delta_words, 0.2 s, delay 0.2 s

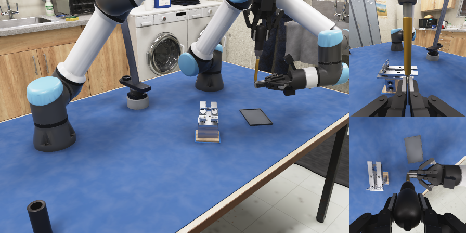R 291 218 1097, 0 100 4, 100 0 -6, 35. L 315 404 1100, -99 14 5, 5 0 100, 2. Camera 592, -1 44 90, 100 1 0

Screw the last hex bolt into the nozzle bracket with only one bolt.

R down 8 close 35 L right 0 tipaway 0 close 2
